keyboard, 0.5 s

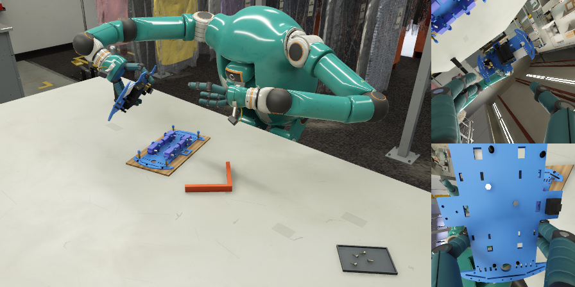R -233 453 1183, 77 58 -26, -58 81 7, 73, tips 0 -47 145, 12 43 145, -12 43 145. L -50 421 1091, -95 0 31, -24 -64 -73, 91, tips 0 55 145, 12 -53 147, -12 -53 147. Base. Camera 651, 0 48 88, 100 0 0

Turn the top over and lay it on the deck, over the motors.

R> d57 r29 s18 i15 e11 l18 x15
